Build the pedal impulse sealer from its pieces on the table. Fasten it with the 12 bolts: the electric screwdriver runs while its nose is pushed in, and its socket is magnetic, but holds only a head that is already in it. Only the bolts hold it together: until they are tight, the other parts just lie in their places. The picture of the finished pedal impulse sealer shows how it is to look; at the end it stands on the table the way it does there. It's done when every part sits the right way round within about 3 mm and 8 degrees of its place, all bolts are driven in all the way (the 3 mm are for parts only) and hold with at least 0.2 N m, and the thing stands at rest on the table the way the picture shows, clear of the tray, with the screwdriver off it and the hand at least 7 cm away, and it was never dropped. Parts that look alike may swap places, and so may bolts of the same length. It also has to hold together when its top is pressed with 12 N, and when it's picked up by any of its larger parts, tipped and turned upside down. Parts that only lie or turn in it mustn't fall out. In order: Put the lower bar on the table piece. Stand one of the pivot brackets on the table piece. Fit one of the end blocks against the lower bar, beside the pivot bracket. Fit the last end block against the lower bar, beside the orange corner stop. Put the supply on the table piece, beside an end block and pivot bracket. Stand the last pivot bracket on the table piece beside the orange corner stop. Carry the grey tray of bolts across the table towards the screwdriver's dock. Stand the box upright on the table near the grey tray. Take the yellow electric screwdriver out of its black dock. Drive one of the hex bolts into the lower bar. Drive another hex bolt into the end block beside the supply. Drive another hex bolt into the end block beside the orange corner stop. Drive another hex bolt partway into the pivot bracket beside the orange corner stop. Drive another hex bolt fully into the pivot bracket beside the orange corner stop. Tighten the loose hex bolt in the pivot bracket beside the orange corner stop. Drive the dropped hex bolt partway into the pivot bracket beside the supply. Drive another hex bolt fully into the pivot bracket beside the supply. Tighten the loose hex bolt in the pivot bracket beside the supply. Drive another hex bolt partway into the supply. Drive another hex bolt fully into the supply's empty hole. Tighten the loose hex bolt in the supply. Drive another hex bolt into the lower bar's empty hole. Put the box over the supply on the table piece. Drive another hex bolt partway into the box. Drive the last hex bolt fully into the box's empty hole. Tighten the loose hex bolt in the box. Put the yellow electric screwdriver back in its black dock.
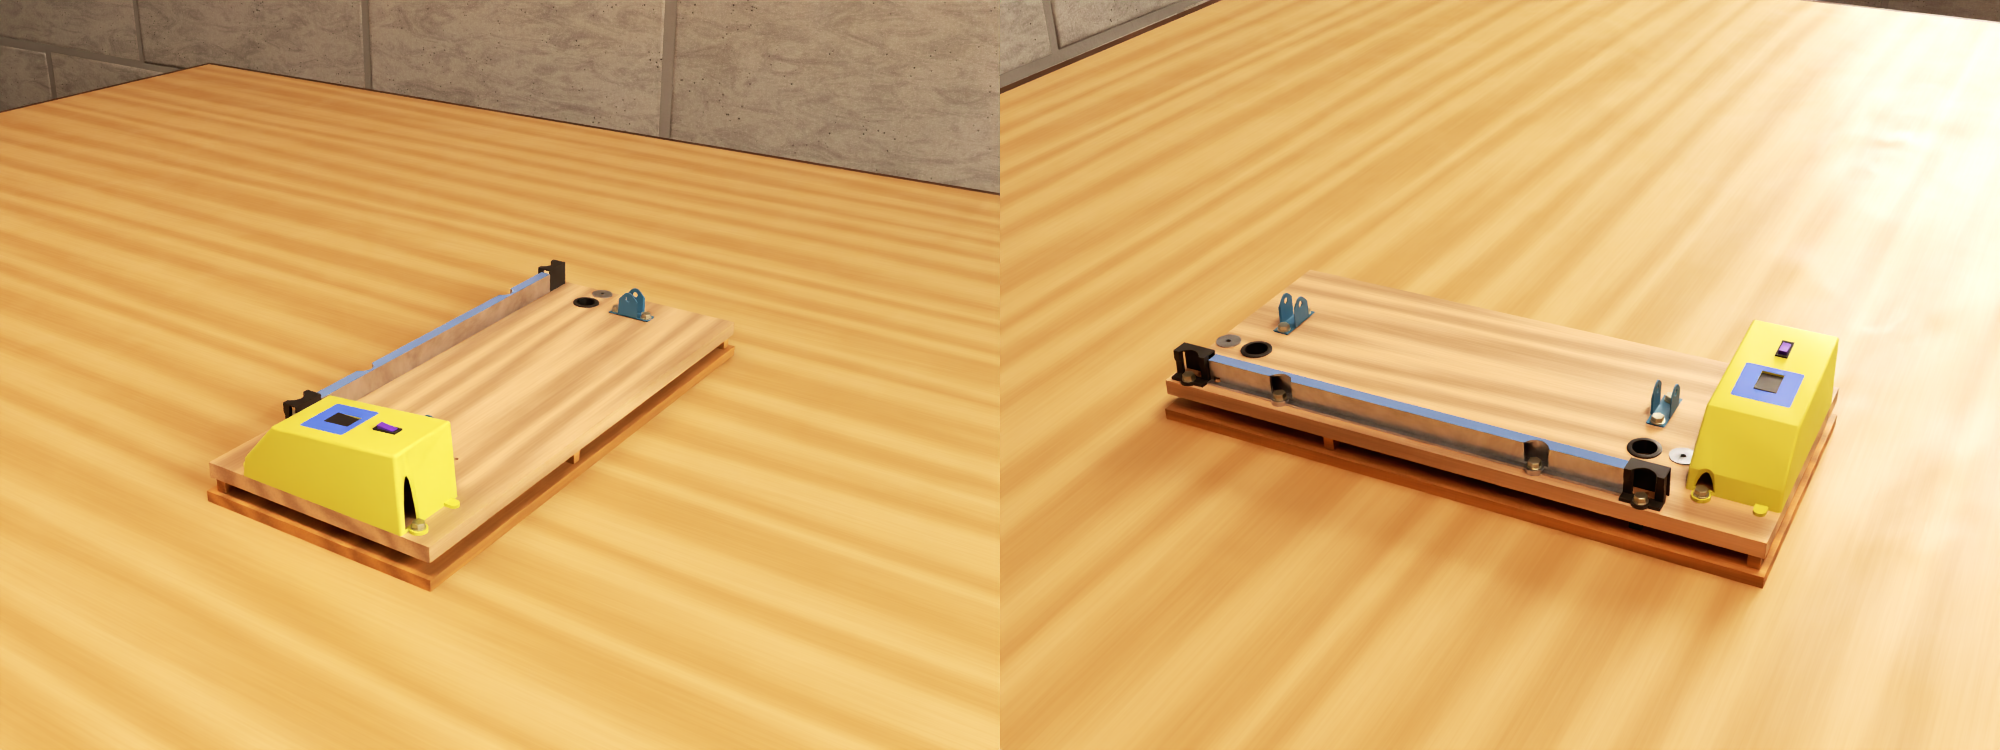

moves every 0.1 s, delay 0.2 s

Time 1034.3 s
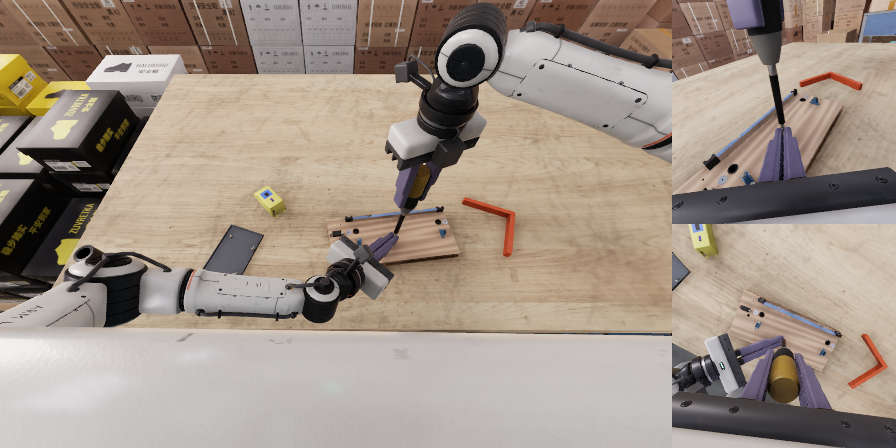C559 R537601325500600500593500537034e603544290 L535640324563543565572499430002e422590277

hold
hold
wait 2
R500499500500498500500
R500499500500488500500
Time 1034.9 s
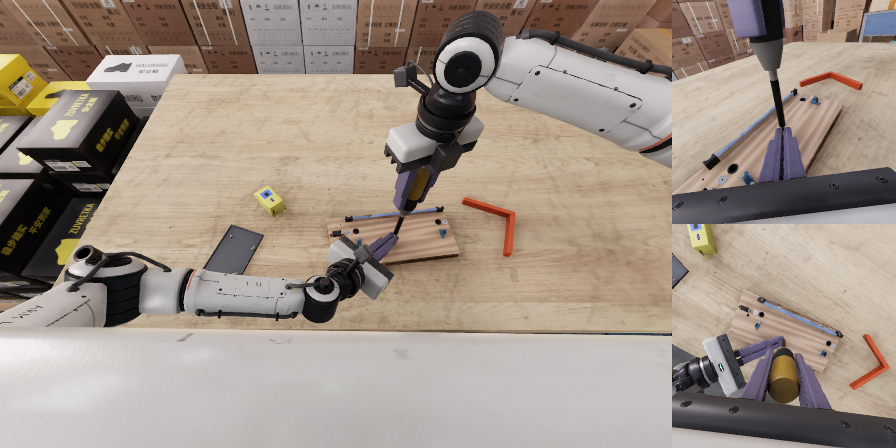C559 R537602325500600500593500537034e603545290 L535640324563543565572499430002e422590277

R500500499500479500500
R500500499500475500500
R500500499500474500500e502495500 L500499500
R500499500500474500500
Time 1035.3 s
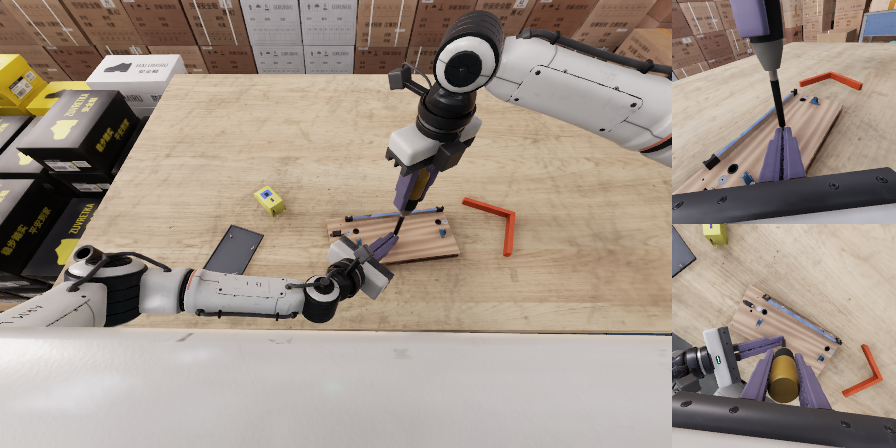C559 R537602325500600500585500552034e603545290 L535640324563543565572499430002e423590277

R500499500500476500500
R500499500500485500500
hold
hold
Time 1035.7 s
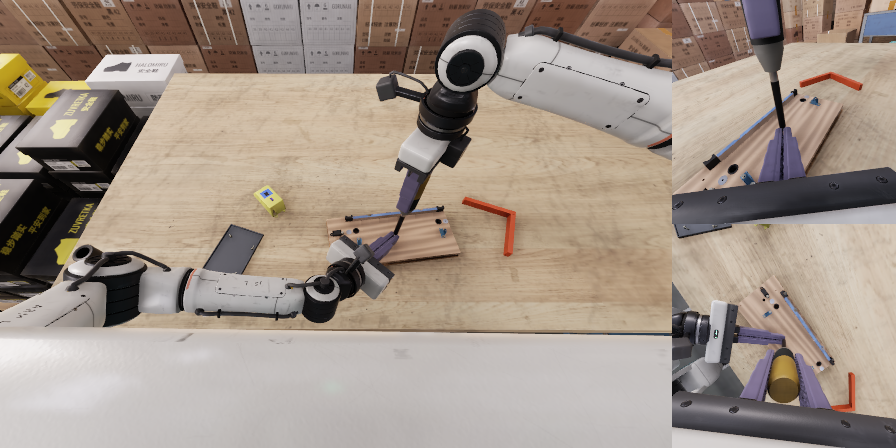C559 R537602325500600500559500581034e604543290 L535639324563543565572499431001e422590277

hold
hold
R500499500500506500500
R500499499500516500500
R500499499500523500500
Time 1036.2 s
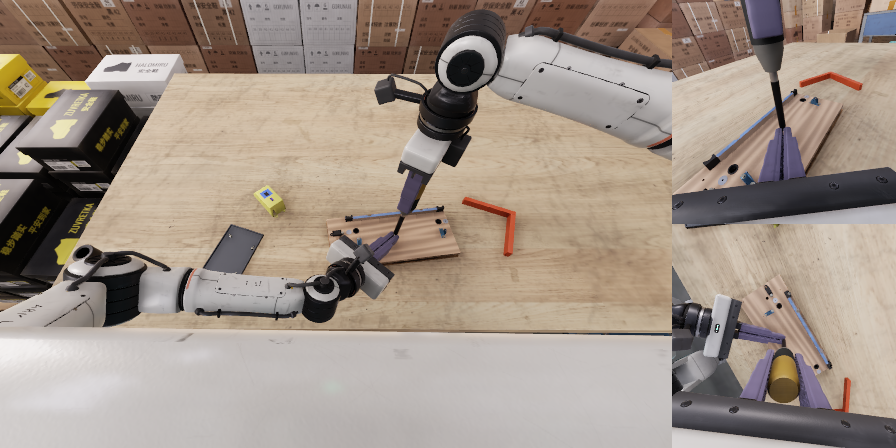C559 R537602325500600500556500583034e604543290 L535639324563543565572499430001e422590277

R500499500500525500500
R500499500500518500500
hold
R500499500500501500500
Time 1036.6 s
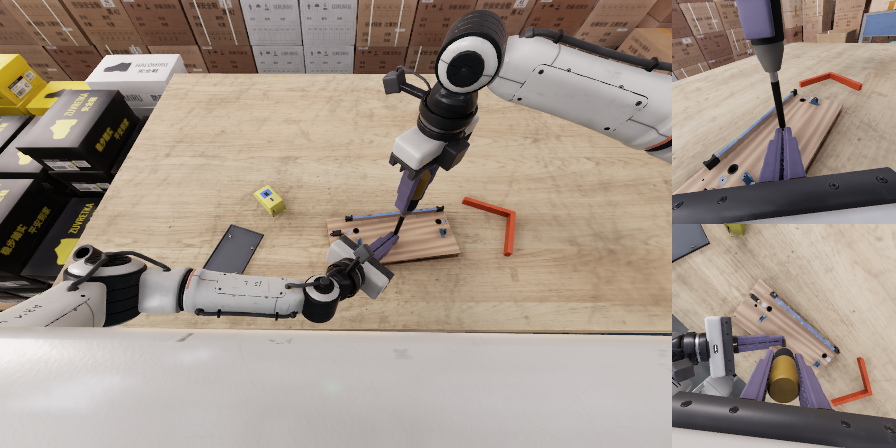C559 R537602325500600500580500560034e604544290 L535639324563543565572499430002e422590277

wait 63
L500500500500500500514
L500500500500500500508
hold
hold
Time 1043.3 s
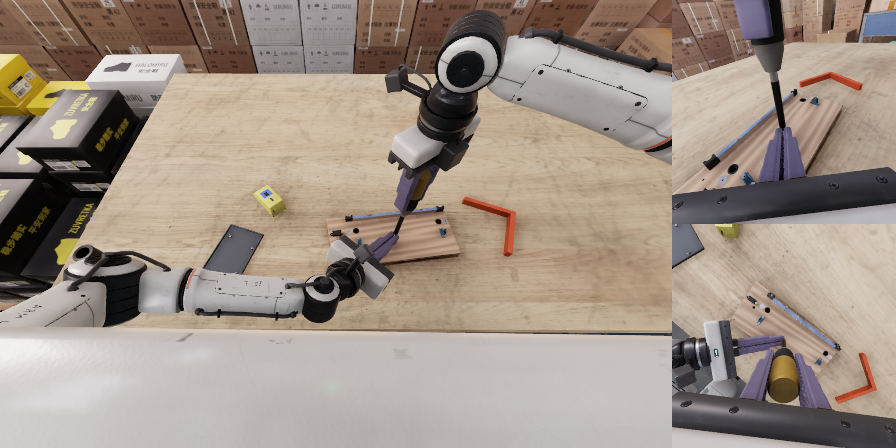C559 R537602325500600500582500558034e604544290 L535639324563543565572499430002e422590277

hold
hold
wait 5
R500497500 L499499498
R500494500 L496498496
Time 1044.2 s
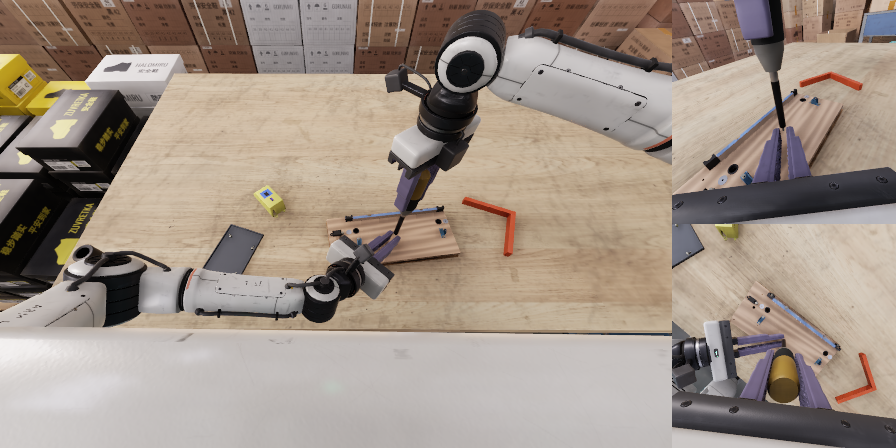C559 R537602325500600500582500558034e604544290 L535639324563543565572499430010e422590277

R499491500 L493496493499499499500
R499490499 L491494491496498497500
R495492500500496500500 L489493492490494494500
R489495501500490500500 L488493494484490489500
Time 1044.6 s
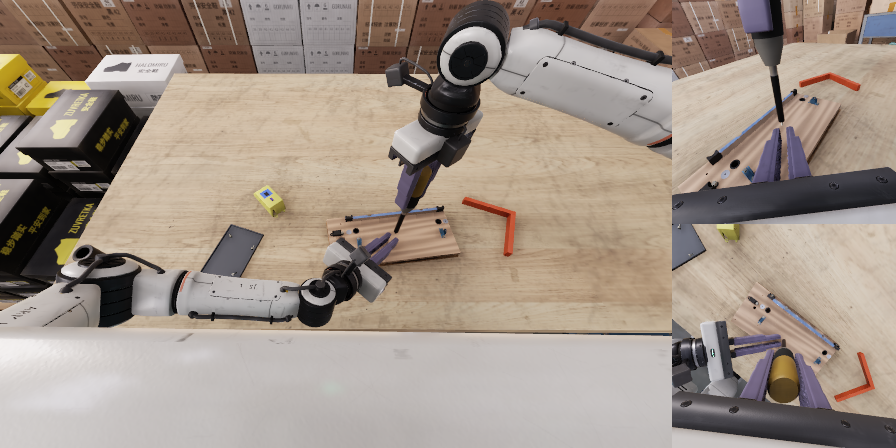C559 R537599325500600500582500558034e604543290 L533638321563543564572497431010e420590277

R477499503500482499500 L487493495479487485500
R465501504500475499500e470497516 L486491497476485484500
R456502504500472500500 L485490497475483483500
R452502504500471500500 L485490497475482483500
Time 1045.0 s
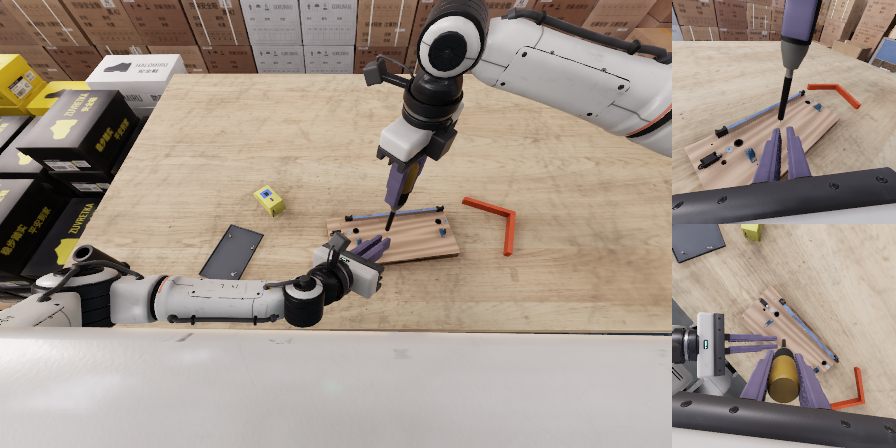C559 R529598325501600499568500573034e599542293 L528634319561549562579467449010e415590274

R452502504500470500500 L484493497475482484500
R454502504501470501500 L482494497476481484500
R464506504501474501500 L480497496476480485500
R475509503501480500500 L480499496476479485497
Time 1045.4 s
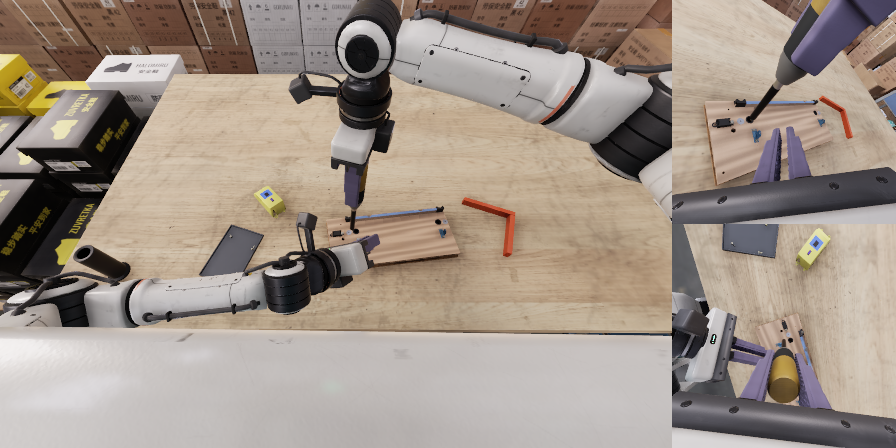C559 R508600327501600499528501596034e580542301 L521631317558558558575434491010e410591269

R486511502500488500500 L480501497476478486500
R494510501500495501500 L480501497477478486500
R499507500 L478501496478478487497
L477502496477477488500
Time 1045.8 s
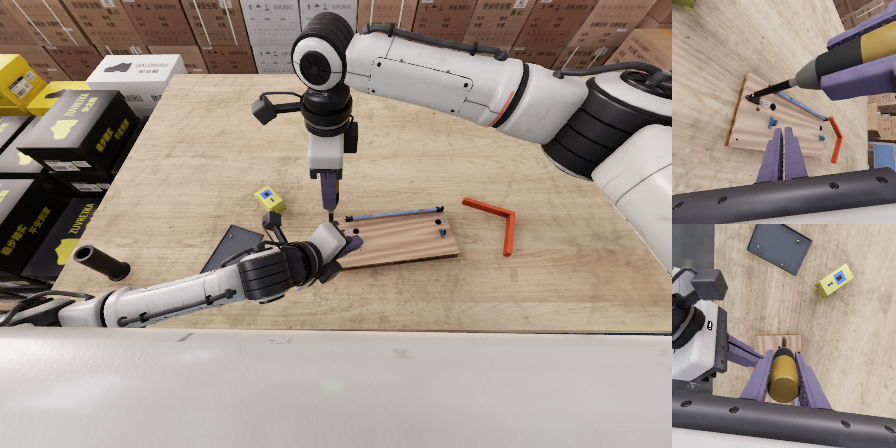C559 R499605329501600499503501600034e569543303 L512630316554566553553425540004e405592263

L477502496477476488500
L477502496478476489500
L477501495479475489500
L477501495479474490500
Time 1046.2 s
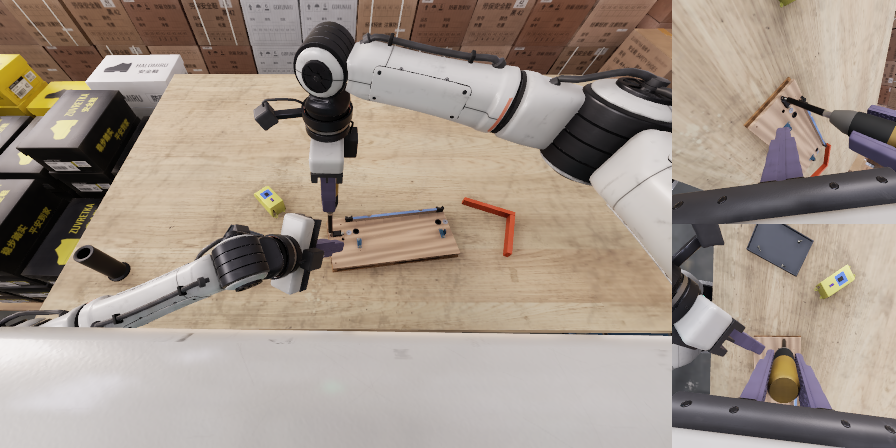C559 R499606329500600500502500600034e569545302 L502631314549573547517439577000e401593256

R500499500 L476502496479474491500
L476501496479473491500
L475501496480473491500
L475501496480472492500
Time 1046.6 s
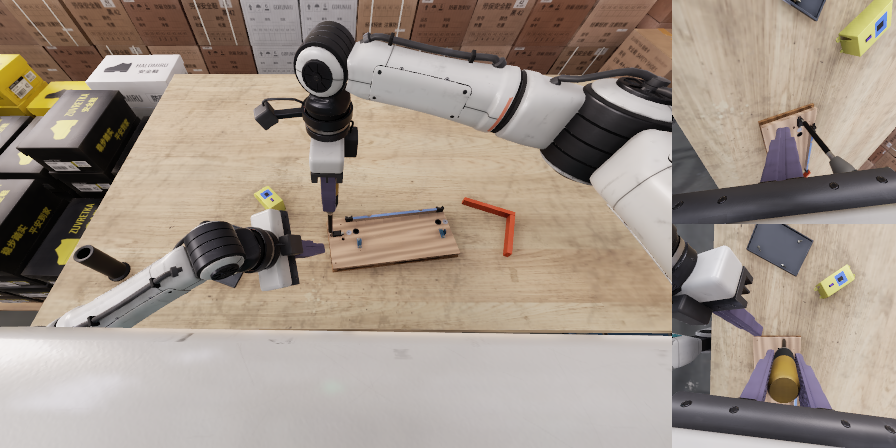C559 R499606329500600500502500600034e569545302 L493631313545580541480464591000e399594250

L476501495480472493500
L477501495481472494500
L477502496481471495500
L476502496481470495500
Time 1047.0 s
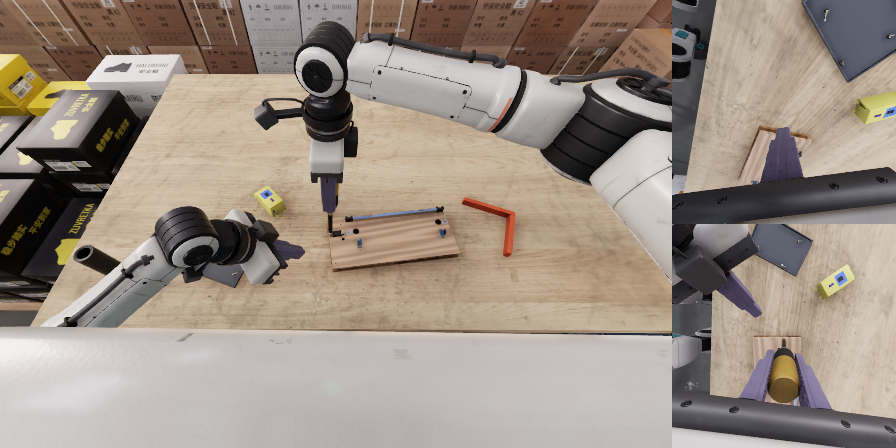C559 R499606329500600500502500600034e569545302 L480631310539587532435501576000e398595245

L476501496482470496500
L477501495483470496500
L478501495483470497500e508508496
Re499496501 L478501495483469498500
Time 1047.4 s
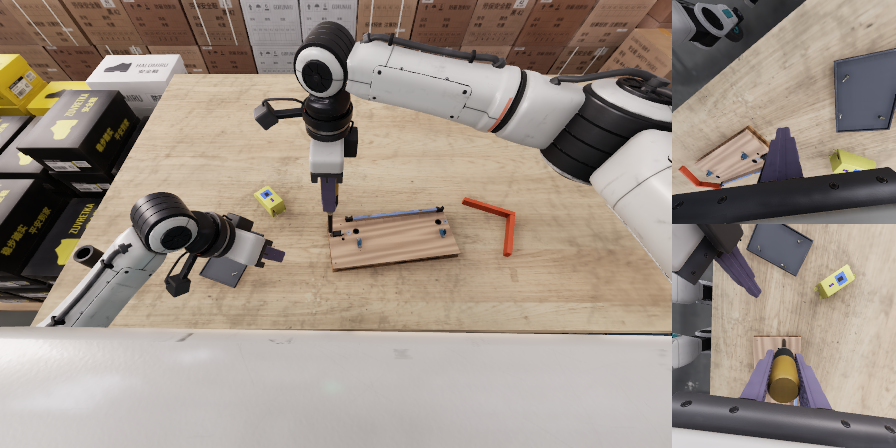C559 R499606329500600500502500600034e569545302 L470632309533592523410523536000e399597241

L479502496484469499500
L480503496485469500500e506505502
L481505496485468500500e495499505
L482507497485468500500e485490508
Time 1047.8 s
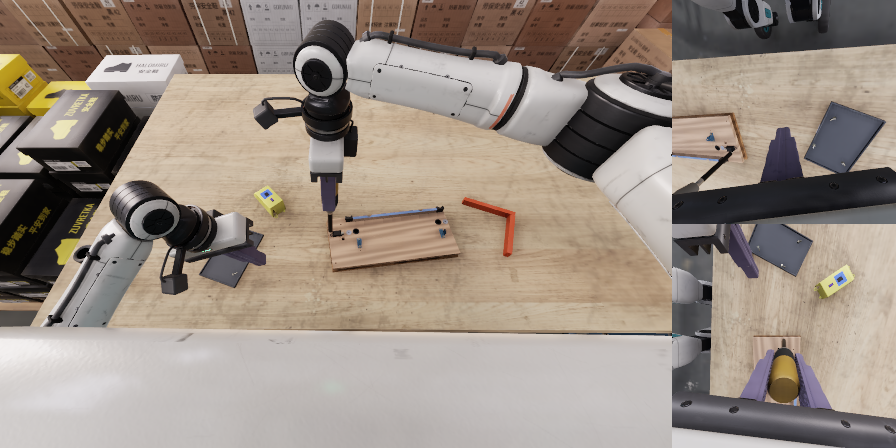C559 R499606329500600500502500600034e569544303 L460632307527595514406529484000e403599239

L482509496486468501500e484488507
L483510496486467502500e487490506
L485511497487467503500e487489507
L486511497487468503500e490491507
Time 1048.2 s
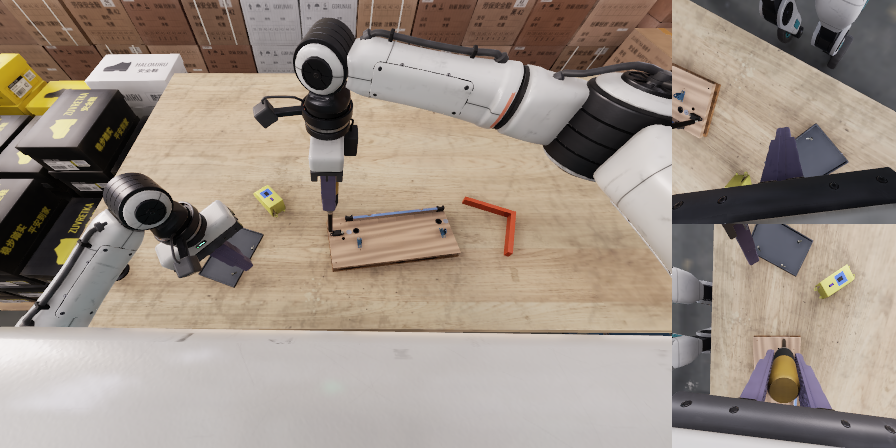C559 R499605329500600500502500600034e569543303 L452635306522598504426519435000e398596242

L488510497489472503500e493493506
L491510498492477503500
L495509499495485502500
L498508499497492501500
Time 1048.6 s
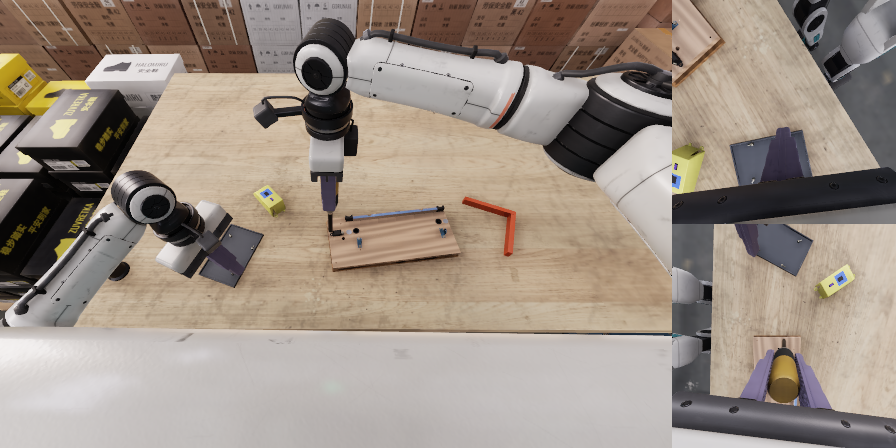C559 R499605329500600500502500600034e569543303 L446640304517598495463502407000e394592245

L499505499
hold
hold
hold
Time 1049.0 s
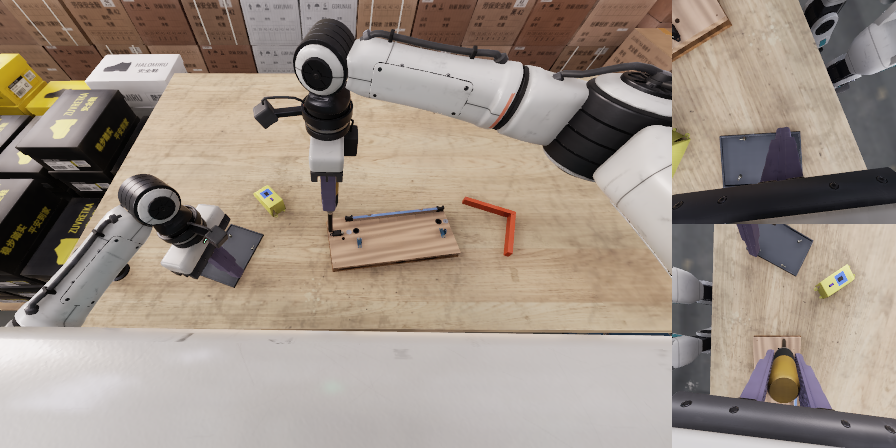C559 R499605329500600500502500600034e569543303 L445643304516598493474498404000e396593244

hold
hold
hold
hold
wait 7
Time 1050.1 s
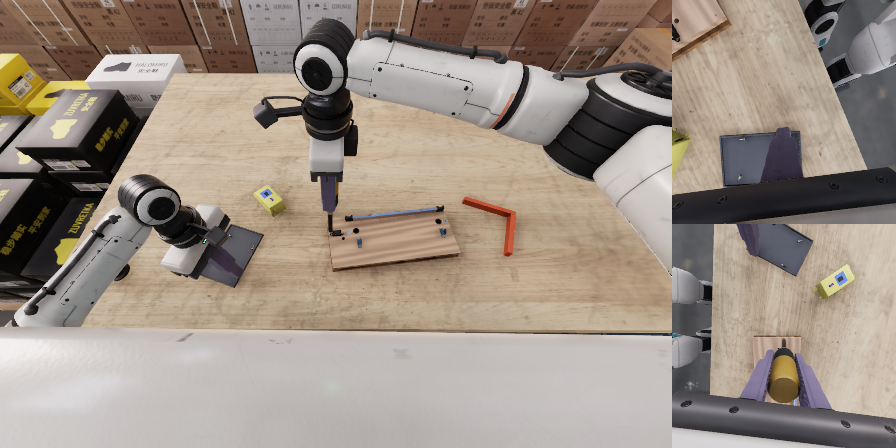C559 R499605329500600500502500600034e569543303 L445643304516598493473498404000e395593244

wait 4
R501500500
R502502500
R502504500
R501505500
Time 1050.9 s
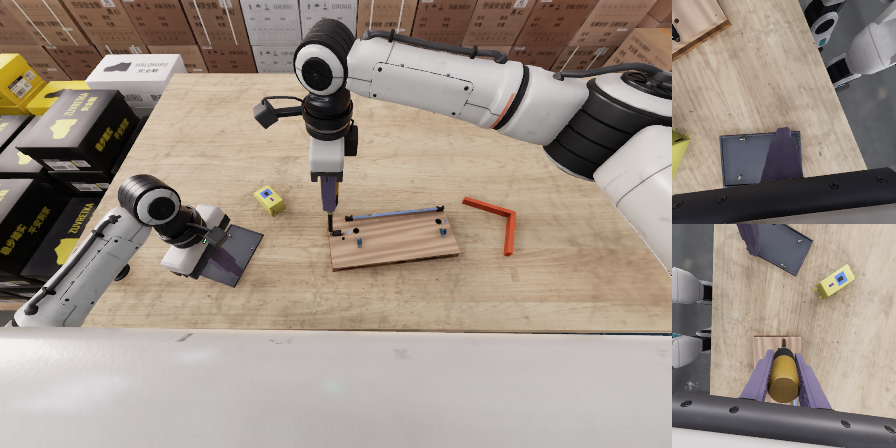C559 R499606329500600500502500600034e569544303 L445643304516598493473498404000e395593244

R500504500
R500503500
R500502500
hold
